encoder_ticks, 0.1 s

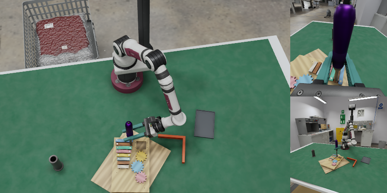R joints -25 50 99 -91 102 -60, 382 -50 148, 1 -94 -35, -100 -1 0, 30. Camera 978 -49 1504, -50 7 -87, 16 99 -1
1762,2622,3169,1014,3206,1366,30

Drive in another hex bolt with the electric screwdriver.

1762,2625,3169,1016,3202,1369,0
